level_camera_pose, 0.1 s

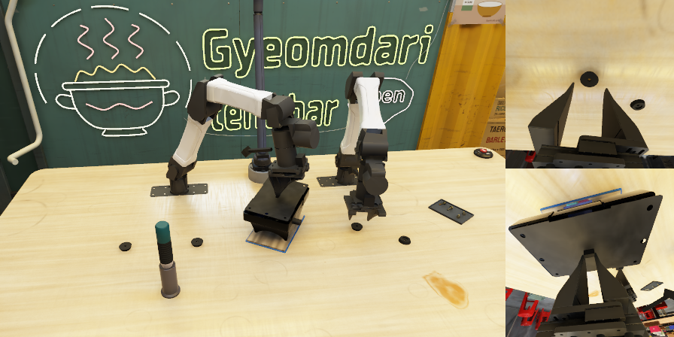R 78 626 975, 19 98 -6, 40 -3 92, 17. L 325 719 975, -1 99 -11, 100 0 -7, 52. Camera 761, 0 49 87, 100 -1 0
R519656494519598494540497592017 L581680494499599489600500493052

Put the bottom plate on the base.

R519657494519598495540497592007
